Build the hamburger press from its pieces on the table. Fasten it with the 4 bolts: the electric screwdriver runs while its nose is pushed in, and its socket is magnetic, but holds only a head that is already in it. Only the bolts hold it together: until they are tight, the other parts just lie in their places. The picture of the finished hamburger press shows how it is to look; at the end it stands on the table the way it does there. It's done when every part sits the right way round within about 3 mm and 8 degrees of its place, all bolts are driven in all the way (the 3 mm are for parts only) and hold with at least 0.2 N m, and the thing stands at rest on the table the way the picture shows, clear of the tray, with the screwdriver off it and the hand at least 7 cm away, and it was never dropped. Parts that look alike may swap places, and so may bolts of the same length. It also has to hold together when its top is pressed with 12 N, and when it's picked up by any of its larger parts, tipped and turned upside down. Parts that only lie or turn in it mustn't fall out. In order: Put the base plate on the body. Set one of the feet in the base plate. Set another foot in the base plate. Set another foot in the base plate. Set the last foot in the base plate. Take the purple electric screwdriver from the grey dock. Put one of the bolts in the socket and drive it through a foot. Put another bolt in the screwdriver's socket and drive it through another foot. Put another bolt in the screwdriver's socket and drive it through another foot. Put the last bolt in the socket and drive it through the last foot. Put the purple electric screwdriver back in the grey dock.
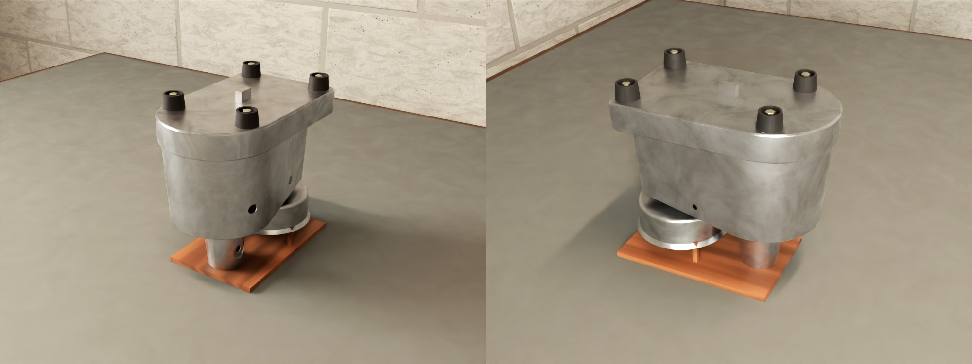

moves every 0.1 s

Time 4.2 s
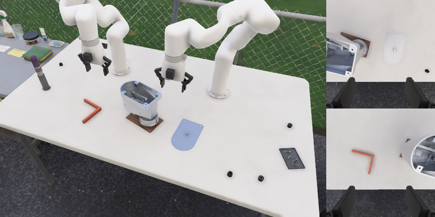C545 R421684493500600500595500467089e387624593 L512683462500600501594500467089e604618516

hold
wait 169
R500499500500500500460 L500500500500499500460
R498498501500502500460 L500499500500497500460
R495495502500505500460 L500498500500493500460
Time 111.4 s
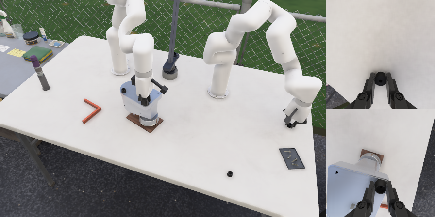C545 R481702461500600500467500406024e456624564 L669748469499600500435499576023e596621504

hold
hold
hold
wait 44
R500500500500500500508 L500499500
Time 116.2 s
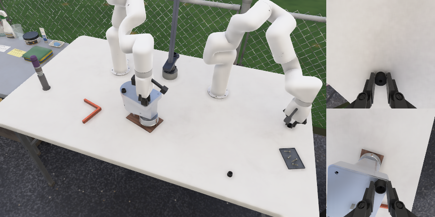C545 R481702461500600500467500406024e456624564 L669748469499600500435499576022e596621504

L500495500
R500499500 L499489499499500500500
R500495500 L497480498498502502500
R500490500 L494472497497503504500
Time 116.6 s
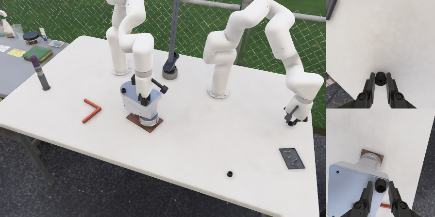C545 R481700461500600500467500406032e456624564 L668742469498600498436500577022e595619508

R500486500499500497500 L488464493495505506500
R500484500497500492500 L479460490495506508500
R500482500494500485505 L471459487494507509500
R501482502492500478500 L465461486494508510500
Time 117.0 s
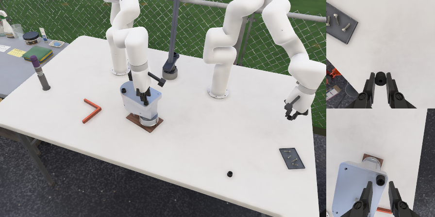C545 R481694461515599494467499406035e450620567 L659726464487599490443501582022e593614524

R501482503490500472500 L459463485494508511500
R500483504489500468496 L455466484495508511500
R501484505489500467500 L455469486495508510500
R500485506488500466500 L454471487494508511500
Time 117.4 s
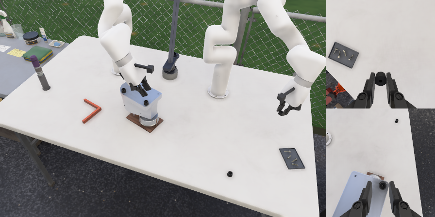C545 R481686463555581481467500405033e434614576 L641713459472595485453500588022e592613540

R500486506488500466500 L452473488495508511500
R499488506488500467500 L450474488495508511500
R500487506488500466500 L448476489495508511500
R499486507489500467500 L449479492496507511500
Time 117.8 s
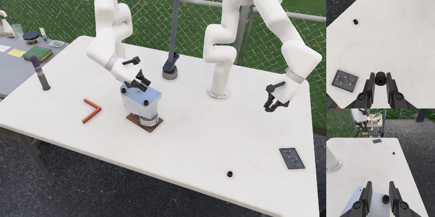C545 R481681466585544471467500405034e426613581 L621703454457589482462500593022e592614550

R499487507490500470500 L449481493497508511500
R498488506490500472500 L448480493496508512500
R498488507491500476500 L448481494496508512500
R496488508493501481500 L449482496497507511500
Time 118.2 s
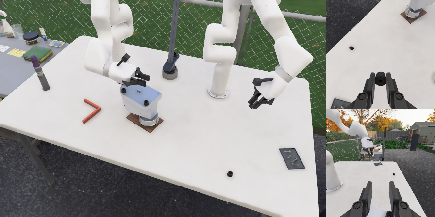C545 R481675469594507467467499406034e427614578 L600694451442580483473500596022e593615555

R496488511496500489500 L447482497497507511500
R497489512 L448482498497507512500
R500490509 L449482498498508512500
R503496506e488500508 L447483498498508512500
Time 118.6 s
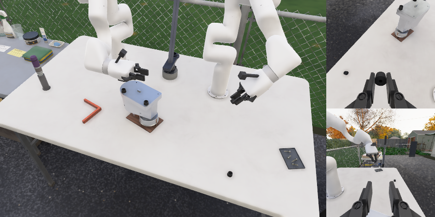C545 R480672473594501467467499406034e424613581 L578687450429569489484500599022e595616558

R504498503 L448484499498507512500
L447484501498507512500
L448485504499507512500
L449486505499507512500
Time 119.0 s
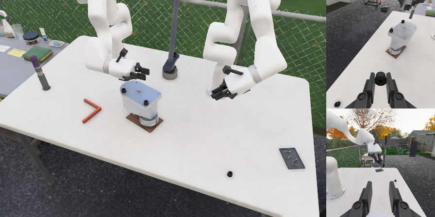C545 R480671473595501467467499405034e422613582 L556681451417556495494500600022e598616557

L448488507499508512500
L447488508500508512500
L448488509500507512500
L448488510501507513500
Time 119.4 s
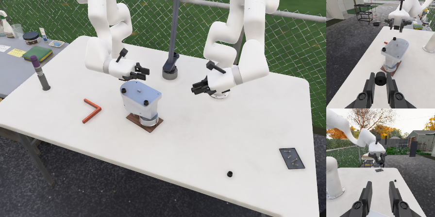C545 R480671473595501467467499405034e422613582 L534676454409542505505500600022e599616553

L449488511501508513500
L449488511501508513500
L452489513501508513500
L452492516502508513500
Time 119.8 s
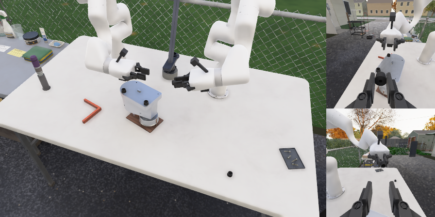C545 R480671473595501467467499405034e422613582 L513671459405525517518500598022e597614546

L455495517502508512500
L462496515502507512500
L470498512503506511500
L475501510503506510500
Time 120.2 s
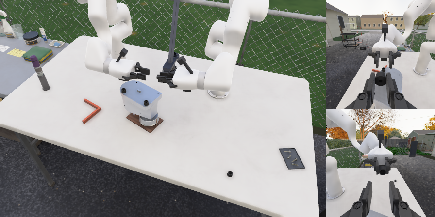C545 R480671473595501467467499405034e422613582 L498670466404509527528500596022e591613537

L483503507502505508500
L490504505502504506500
L494503503502503505500
L498503502
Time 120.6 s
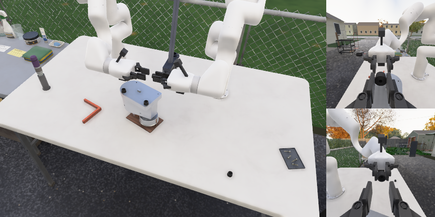C545 R480671473595501467467499405034e422613582 L494671467405500533533500595022e585613531

L500502501500501502500
hold
hold
hold
hold
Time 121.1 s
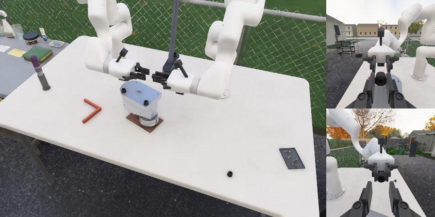C545 R480671473595501467467499405034e422613582 L494671468406499533533501594022e585613530

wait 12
R501500499500500500496
R503500498
R505499498
R506499498
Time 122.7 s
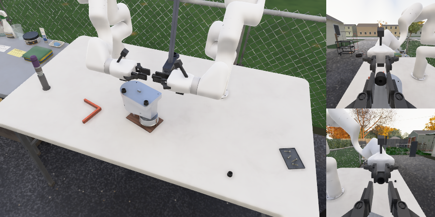C545 R482671472595500467467499405030e422613582 L494671468406499533533501594022e585613530

R506500498
R506500499
R506500499
R505499498
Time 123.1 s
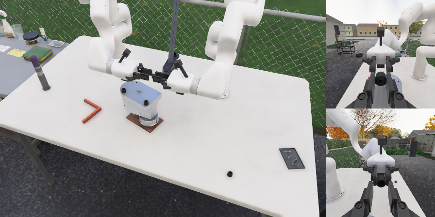C545 R484671472595501467467499405030e423613581 L494671468406499533533501594022e585613530

R506500498
R505500498
R506501498
R506500498
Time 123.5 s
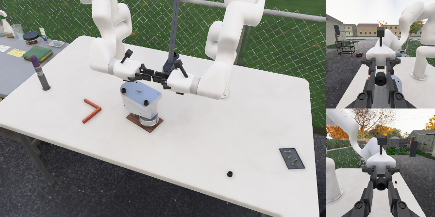C545 R486671471595501467467499405030e425613580 L494671468406499533533501594022e585613530

R506499498
R504499498
hold
R501500500
hold
R500500500
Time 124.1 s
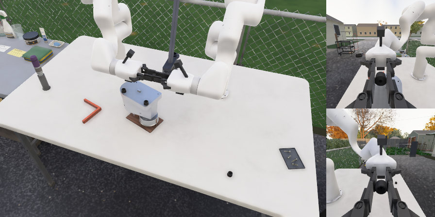C545 R488671470595501467467499405030e426613580 L494671468406499533533501594022e585613530

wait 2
R500500500500500500470
hold
R500500500
hold
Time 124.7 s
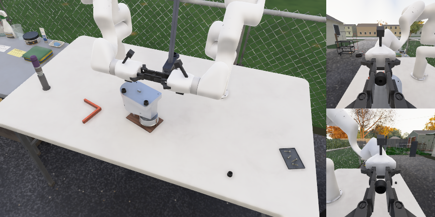C545 R488671470594501467467499406022e426613580 L494671468406499533533501594022e585613530

hold
hold
hold
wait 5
L500500499500500500514
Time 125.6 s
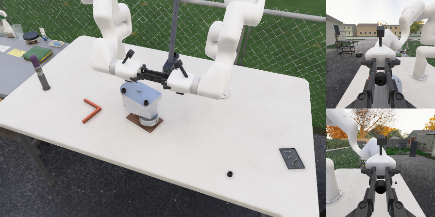C545 R488671470594501467467499406021e426613580 L494671468406499533533501594022e585613530

hold
hold
hold
hold
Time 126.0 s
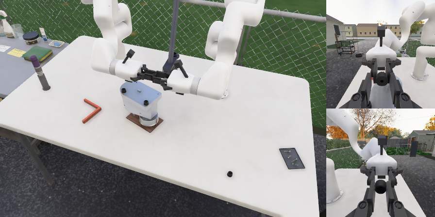C545 R488671470595501468468499405021e426613580 L494671467406499533533501594037e584613530

L501500500
L504500499
L509500497
L514499495
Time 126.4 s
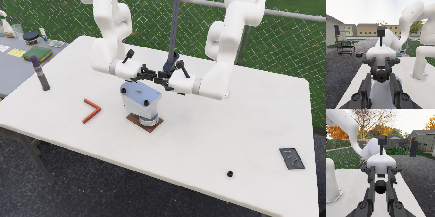C545 R488671470595501467467499405021e426613580 L496671467406499533533501594037e585613530

L517499494
L518500493
L516501494
L511501496
